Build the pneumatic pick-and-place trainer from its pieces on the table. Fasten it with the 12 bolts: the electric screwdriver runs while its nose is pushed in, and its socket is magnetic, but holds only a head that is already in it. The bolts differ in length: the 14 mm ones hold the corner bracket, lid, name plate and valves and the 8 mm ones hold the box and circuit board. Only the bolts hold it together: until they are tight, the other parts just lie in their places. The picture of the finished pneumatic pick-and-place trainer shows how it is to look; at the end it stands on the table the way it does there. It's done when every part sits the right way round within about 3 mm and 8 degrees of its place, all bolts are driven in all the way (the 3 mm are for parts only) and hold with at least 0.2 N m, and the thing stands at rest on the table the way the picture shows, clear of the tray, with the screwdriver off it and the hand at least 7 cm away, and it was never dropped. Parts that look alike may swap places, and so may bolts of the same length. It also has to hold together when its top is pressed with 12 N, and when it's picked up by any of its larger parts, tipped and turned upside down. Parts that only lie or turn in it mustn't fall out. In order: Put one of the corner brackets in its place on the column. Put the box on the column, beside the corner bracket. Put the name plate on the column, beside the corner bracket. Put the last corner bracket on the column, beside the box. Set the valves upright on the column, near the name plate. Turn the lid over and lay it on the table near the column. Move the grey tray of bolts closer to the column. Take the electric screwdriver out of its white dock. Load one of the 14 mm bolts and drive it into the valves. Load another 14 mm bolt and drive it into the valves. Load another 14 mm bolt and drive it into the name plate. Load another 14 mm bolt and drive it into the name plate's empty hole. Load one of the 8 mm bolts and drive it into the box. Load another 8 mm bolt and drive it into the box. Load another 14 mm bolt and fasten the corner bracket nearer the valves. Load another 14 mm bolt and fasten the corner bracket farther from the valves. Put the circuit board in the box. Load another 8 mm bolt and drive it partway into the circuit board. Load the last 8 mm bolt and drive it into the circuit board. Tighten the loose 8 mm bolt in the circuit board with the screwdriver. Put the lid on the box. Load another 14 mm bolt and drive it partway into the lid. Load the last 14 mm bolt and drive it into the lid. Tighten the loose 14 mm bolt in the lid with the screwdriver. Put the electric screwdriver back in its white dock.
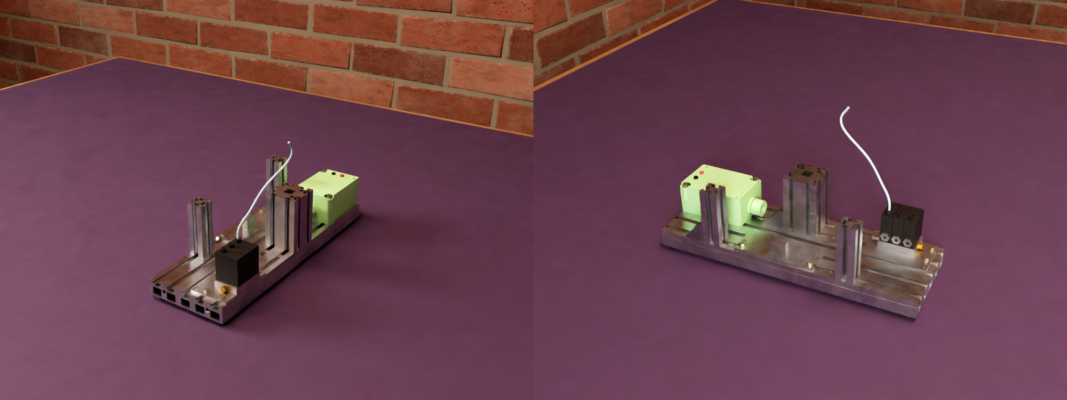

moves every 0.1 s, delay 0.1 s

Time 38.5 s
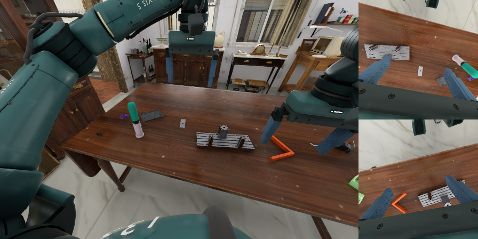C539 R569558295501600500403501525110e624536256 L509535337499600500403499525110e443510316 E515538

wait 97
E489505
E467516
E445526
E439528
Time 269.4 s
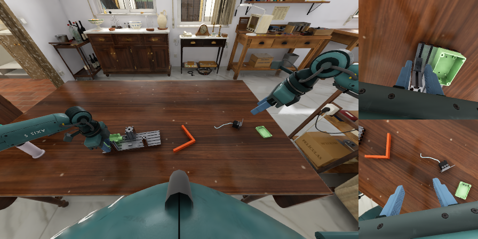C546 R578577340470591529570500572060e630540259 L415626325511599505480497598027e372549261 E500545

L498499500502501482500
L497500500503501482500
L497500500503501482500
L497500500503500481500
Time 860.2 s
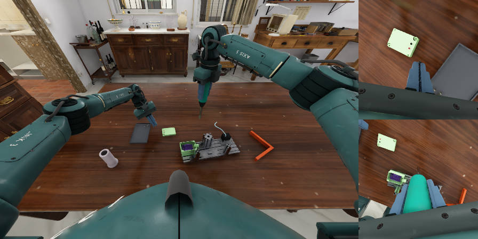C546 R525575359499600499574501567036e580535306 L469627363544587477416531455002e426555305 E500545

R478509510501507500500 L548495499482469479500
R488511506 L548495499482469479500
R496509503500501500500 L546494501482469480500
R499505501 L546493502482469480500e486519489
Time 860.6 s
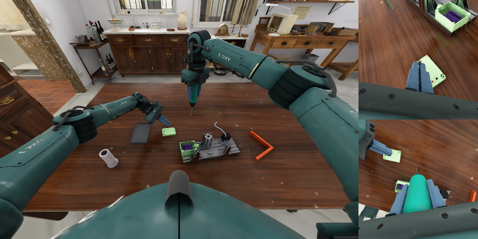C546 R516580363499600500580501560036e568536309 L491625363579560487462531413002e426566302 E500545

L545492503482469479500
L544493502482470480500
L538494503484473482500
L531495502487477486500
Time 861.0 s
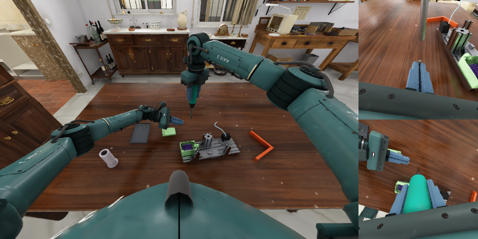C546 R516581363499600500580501560036e568536309 L509622364593535511508510401002e423575297 E500545

L521497501491484490500
L513498501495491494500
L506499500
L502499499500499500500
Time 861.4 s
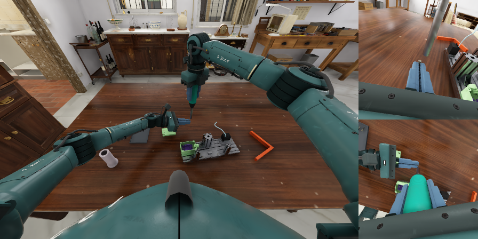C546 R516581363499600500580501560036e568536309 L515621364593527523525499403002e423579294 E500545

hold
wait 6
L500500500
hold
hold
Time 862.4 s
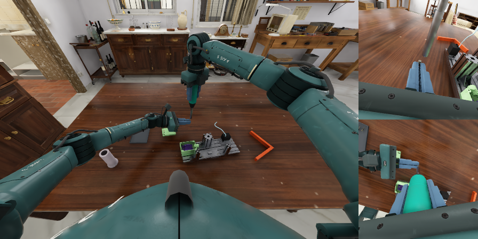C546 R516581363499600500580501560036e568536309 L515621364593527524525500403002e423579294 E500545

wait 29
R500500500
R500501500
R499503501
R499504502
R499504502
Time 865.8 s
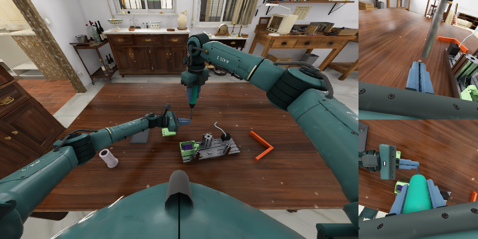C546 R516582363499600500580501560036e567537309 L515621364593527524525500403002e423579294 E500545

R499503502 L500499500
R499502501
R500502500
hold
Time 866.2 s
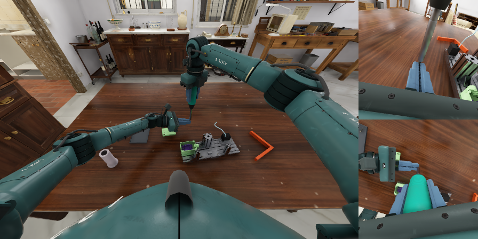C546 R516583364499600500580501560036e567537309 L515621364593527524525499403002e423579294 E500545

hold
hold
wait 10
R499499500
hold
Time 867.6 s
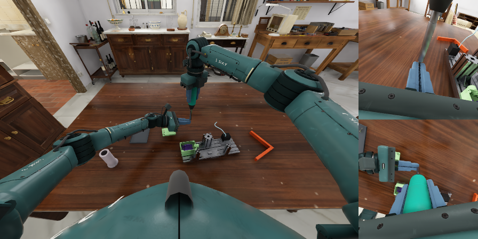C546 R516584364499600500580501560036e567538309 L515621364593527524525500403002e423579294 E500545

hold
R500500500
hold
R500501500500499500500
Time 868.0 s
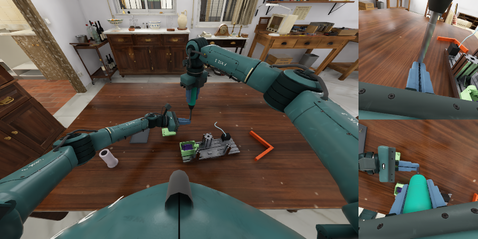C546 R516584364499600500580501560036e566538309 L515621364593527524525499403002e423579294 E500545

R500500500500496500500
R500500500500492500500
R500500500500490500500
R501500500500489500500
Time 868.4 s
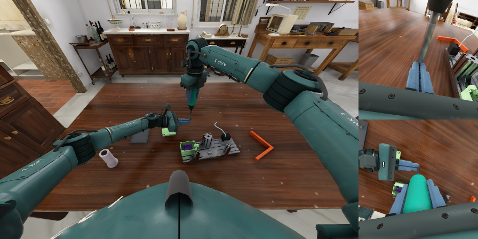C546 R516584364499600500575501566036e566538309 L515621364593528524525499403002e423579294 E500545

R501500500500489500500
R501500499500489500500
R500500499500489500500
R499500499500488500500
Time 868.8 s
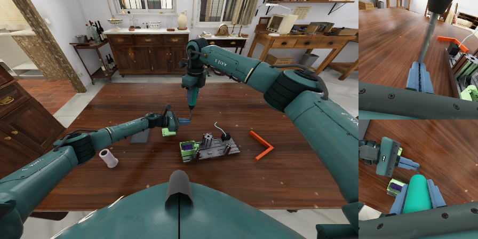C546 R516585364499600500562501579036e567538309 L515621364593527523525500403002e423579294 E500545

R499499500500488500500
R500499500500488500500
R500499500500489501500
R500499499500489501500
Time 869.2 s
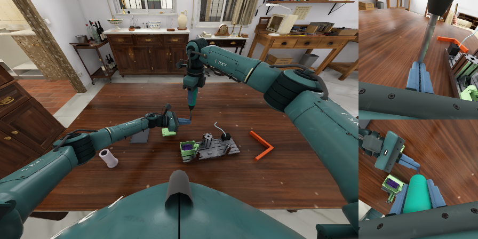C546 R516585364499600500547501588036e567538309 L515621364593527524525500403001e423579294 E500545

R500499499500489500500
R500499499500488500500
R500499500500488500500
R500499500500489500500
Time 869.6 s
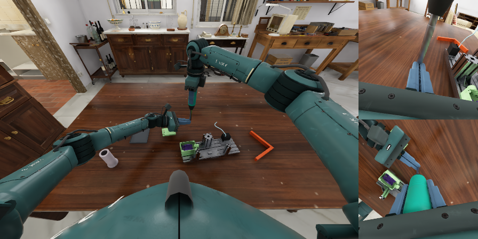C546 R516585364499600500531500595036e567538309 L515621364593527524525500403002e423579294 E500545

R500499500499489500500
R500499500500489500500
R500499499500489500500
R500499499500488500500
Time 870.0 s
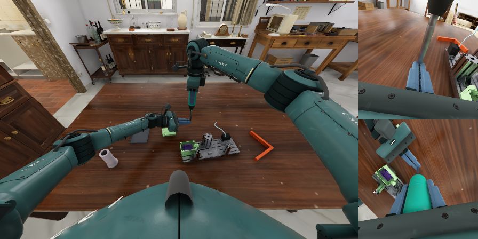C546 R516585364499600500516500599036e567538309 L515621364593527524525499403002e423579294 E500545

R500499500499488500500
R500499500499489500500
R500499499500489500500
R500498499500488500500
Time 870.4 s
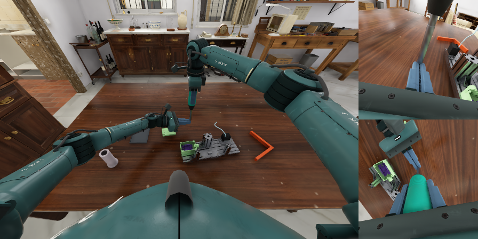C546 R516585364500600500499500600036e567537309 L515621364593527524525500403001e423579294 E500545

R500498500499489500500
R500499500499489500500
R500499499500489500500
R500499499500491500500
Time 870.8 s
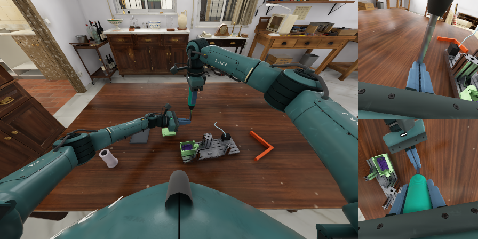C546 R516585364500600499482501598036e567537309 L515621364593527524525500403002e423579294 E500545

R500499499499495500500
hold
hold
R500499499
R500500499
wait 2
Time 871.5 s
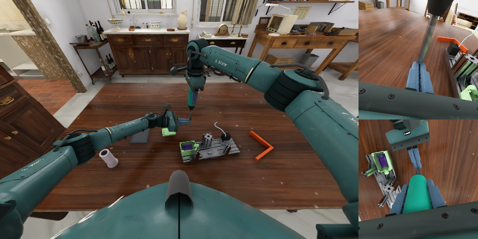C546 R516585364500600499478501598036e567537309 L515621364593527523525499403002e423579294 E500545

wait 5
L500499500500499499500
hold
hold
hold
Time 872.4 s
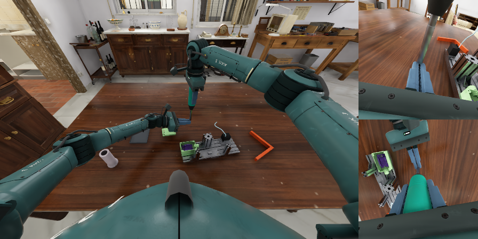C546 R516585364500600499478501598036e567537309 L515621364593527524525499403002e422579294 E500545

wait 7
L500500500500500500515
L500500500500500500512
L500500500
hold
L499500499
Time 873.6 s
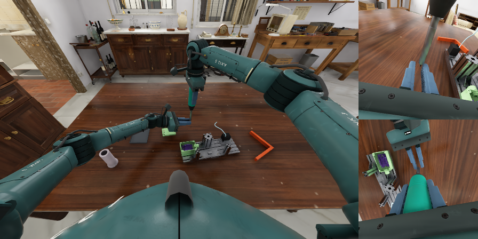C546 R516585364500600498478502598036e567538309 L515621364593527524525499403014e423579294 E500545

L496499498
L491498497501501500500
R500498500 L485496496501501501500
R500497499 L479496496502504503500
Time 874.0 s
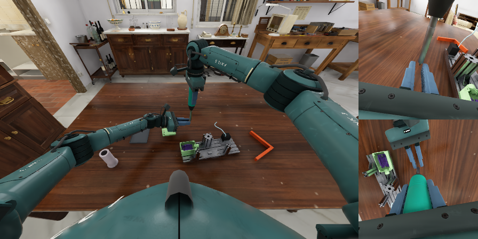C546 R516585364500600498478502598036e567538309 L513620363593527524525500403014e419578293 E500545

R500495497 L472497497505509507500
R501495491501502500500 L467500498509516511500e490478508
R501494483500504500500 L463502500513521516500
R501493472500506500500 L460503502515526519500
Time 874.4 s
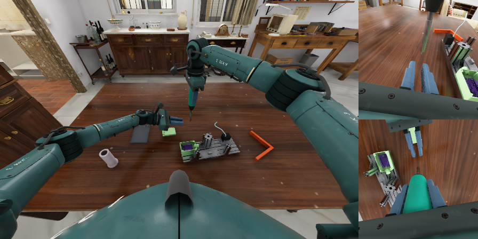C546 R516584361500600499480501598036e570537308 L500620362592537512508511401014e414570296 E500545

R501491463500508500500 L458504503516528521500
R502491456500510500500 L456505503516529522503
R503490452499511500500 L455505504517529522500
R502491453499511500500 L455506505517529522494
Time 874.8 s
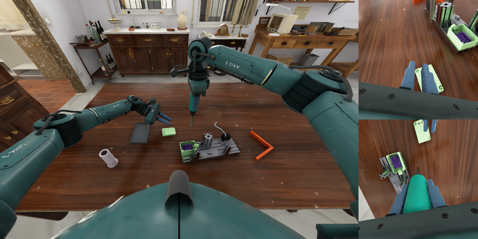C546 R517581346499600500492500600036e581537306 L483621364577563489464529412017e420561302 E500545

R502493456499511500500 L455505506517529522500
R502499462499509500500 L454505506516529522500
R502507471499507500500 L453505507516529522500
R501514481499505500500 L453505508517528522500
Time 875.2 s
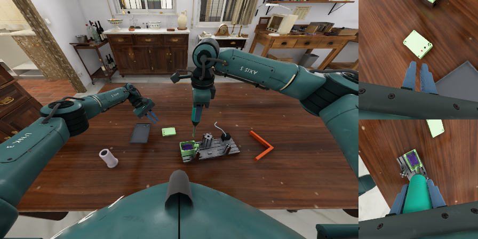C546 R518579329499600500506500600036e588538303 L463623366547586481423529443011e425554305 E500545

R500520490 L452504509517529522500
R499521496 L454504510516527520500
R500517500 L461506509514524518500
R500512501 L469509507511519514500e489490498
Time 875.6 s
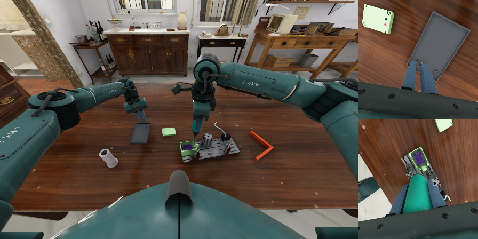C546 R518587325499600499509501600036e589542303 L446625369517598489403514479011e420549305 E500545

R500506500 L480511504507512510500
R500502500 L489511502504506505500
R500500500 L496509501
L499506500
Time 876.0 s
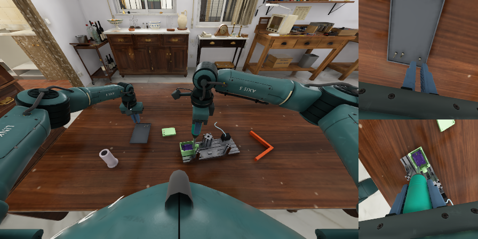C546 R518591325499600499509501600036e589544302 L437630371500600499400500501011e417548304 E500545

L501502500500500500500
hold
hold
hold
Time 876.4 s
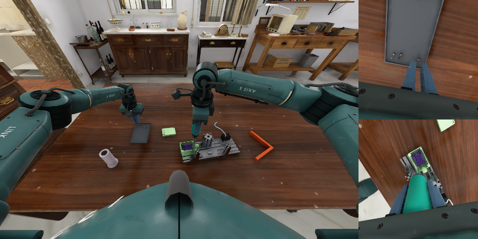C546 R518591325499600499509501600036e589544302 L437631371500600499400500500011e418548304 E500545

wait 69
R500500500
R500501500
R500503499
R500504499
R500504499
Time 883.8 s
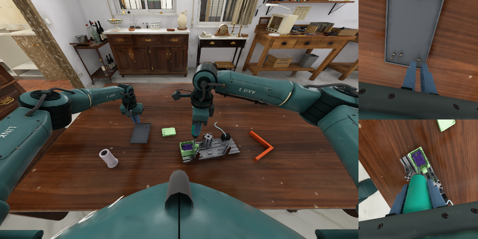C546 R518592325499600499509501600036e589545302 L437631371500600499400500500011e418548304 E500545

R500504500
R500504500
R501503500
R500502500
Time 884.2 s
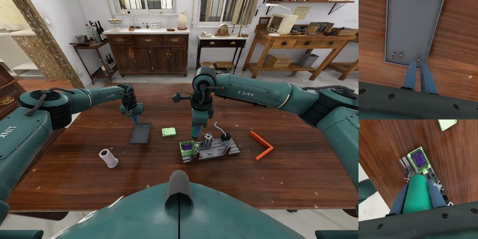C546 R518594325499600499509501600036e590545302 L437631371500600499400500500011e418548304 E500545

R500501500
R500501500
hold
R500500499
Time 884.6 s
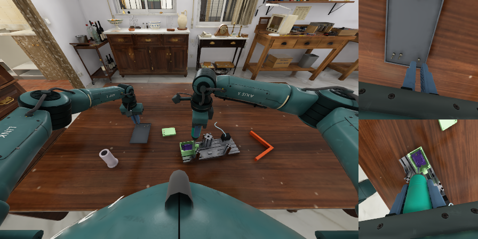C546 R518595325499600499509501600036e590546302 L437631371500600499400500500011e418548304 E500545

hold
R500500500
R500500500
R500500500
R499500500
R499501500
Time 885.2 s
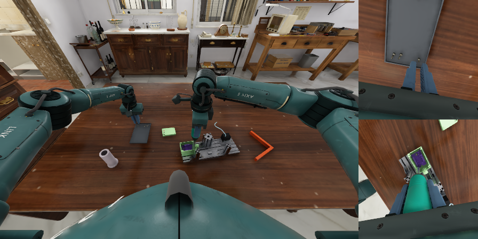C546 R518596325499600499509501600036e589546302 L437631372500600499400500500011e418548304 E500545

R500499500
hold
hold
hold
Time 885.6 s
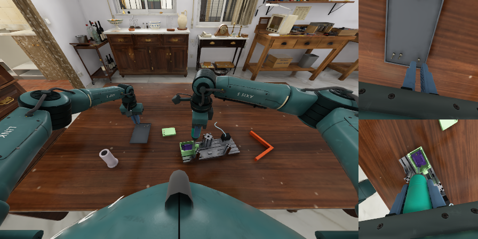C546 R518596325499600499509501600036e590546302 L437631371500600499400500500011e418548304 E500545

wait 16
R499500500
R499501500
R500502500
R500499500
hold
hold
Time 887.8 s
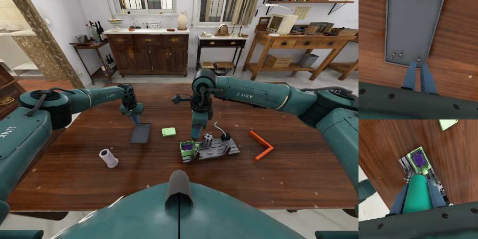C546 R518596325499600499509501600036e589546302 L437631372500600499400500500011e418548304 E500545

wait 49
R500498500
hold
hold
hold
hold
R500500500
hold
R500500500
R500499500
hold
hold
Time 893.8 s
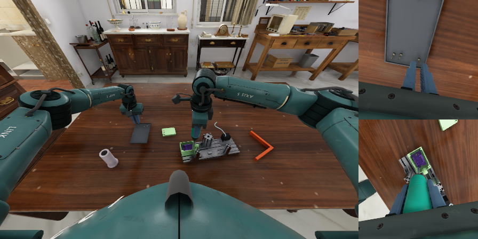C546 R518596325499600499509501600036e589546302 L437631372500600499400500500011e418548304 E500545

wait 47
R501500500
hold
R501501500
R500502500
R500499500
hold
hold
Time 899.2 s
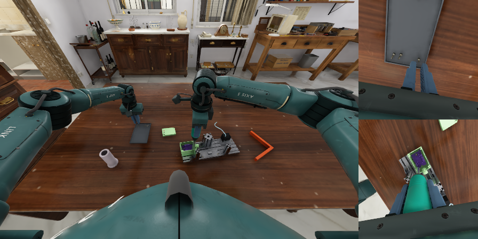C546 R518596325499600499509501600036e590546302 L437631372500600499400500500011e418548304 E500545

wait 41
R500498500
hold
hold
hold
R499499499
R499500499
hold
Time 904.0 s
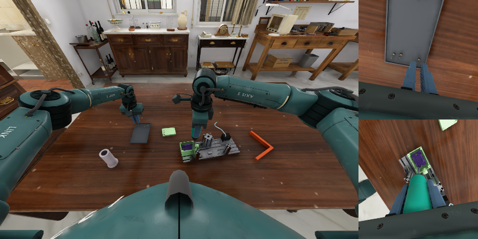C546 R518595325499600499509501600036e589546302 L437631371500600499400500500011e418548304 E500545

R500500500
R500499500
hold
hold
hold
hold
hold
hold
hold
hold
hold
hold
hold
hold
hold
hold
hold
hold
hold
hold
hold
hold
hold
hold
hold
hold
hold
hold
hold
hold
hold
hold
hold
hold
hold
hold
hold
hold
hold
hold
hold
R500498500
hold
hold
hold
R500499500
R500500500
hold
R500500500
R500499500
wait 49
R500500500
hold
R500501500
R500502500
R500499500
hold
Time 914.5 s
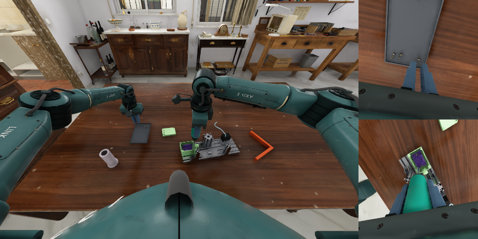C546 R518596325499600499509501600036e589546302 L437631372500600499400500500011e418548304 E500545

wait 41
R500498500
hold
hold
hold
R500499500
R500500500
hold
R500500500
R500500500
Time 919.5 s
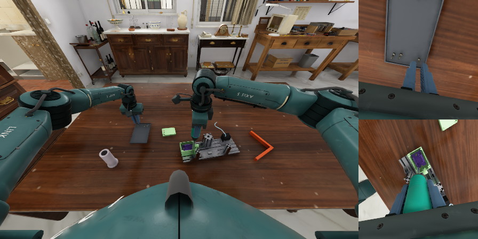C546 R518596325499600499509501600036e589546302 L437631371500600499400500500011e418548304 E500545

R500501500
R500501500
R500501500
R500501500
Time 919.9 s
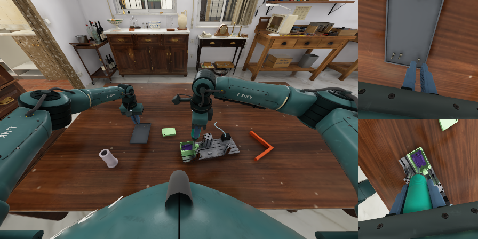C546 R518597325499600499509501600036e589547302 L437631371500600499400500500011e418548304 E500545

R500501500
R500499500
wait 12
R500501500
R500503500
R500505500
R500505500
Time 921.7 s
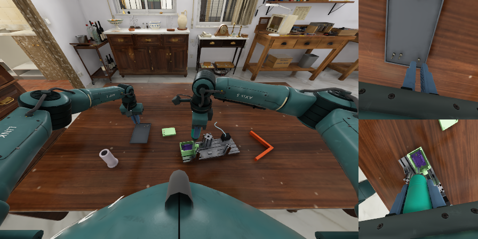C546 R518597325499600499509501600036e589547302 L437631372500600499400500500011e418548304 E500545

R500505500
R500505500
R500505500
R501505500
